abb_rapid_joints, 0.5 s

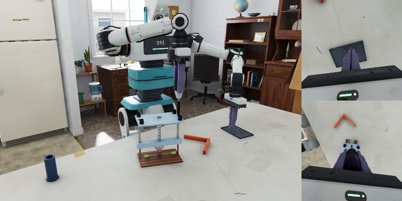R joints 98 25 -82 78 -85 103 -20, 525 -130 310, -1 0 -100, 96 -28 0, 37. L joints 66 52 -87 96 -106 75 -54, 451 275 36, -1 -2 -100, -98 17 0, 2. Torso joints 394. Base. Camera 1287 -646 542, -85 43 -29, 46 89 -2
T_ROB_R: MoveAbsJ [98.5,24.9,-82.5,77.7,-84.7,102.6,-19.6], vmax, fine, tool0;
T_ROB_R: g_MoveTo 36.9;
T_ROB_L: MoveAbsJ [65.6,52.2,-86.7,96.5,-105.9,75.3,-54.4], vmax, fine, tool0;
T_ROB_L: g_MoveTo 1.8;
Set_torso [393.7];
Set_base [0.0,0.0,0.0];

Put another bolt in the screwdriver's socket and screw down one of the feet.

T_ROB_R: MoveAbsJ [104.1,20.8,-83.9,79.9,-78.8,103.1,-12.4], vmax, fine, tool0;
T_ROB_R: g_MoveTo 27.0;
T_ROB_L: MoveAbsJ [61.8,54.1,-75.8,91.6,-75.3,72.9,-73.6], vmax, fine, tool0;
T_ROB_L: g_MoveTo 0.0;
Set_torso [395.0];
Set_base [-0.1,0.0,0.0];
